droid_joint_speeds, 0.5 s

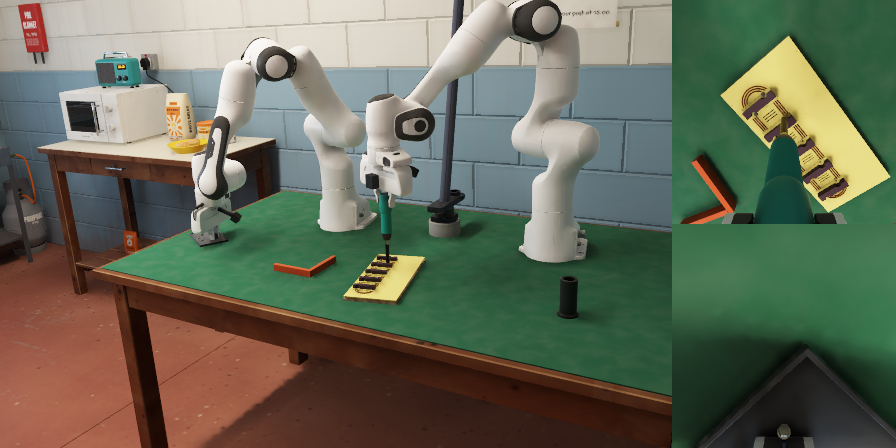R joints -18 27 -22 144 44 14 -4, 346 -683 16, 0 0 -100, 98 21 0, 2. L joints 21 -2 30 141 2 40 23, 359 -7 206, 0 -1 -100, 44 90 -1, 34. Camera 1935 900 729, -79 -54 -30, -54 84 -7

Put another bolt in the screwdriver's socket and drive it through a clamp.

[0.30, -0.24, -0.29, 0.14, -0.27, 0.10, 0.28, 1.00, 0.00, 0.00, 0.00, 0.00, 0.00, 0.00, 0.00, 0.99]
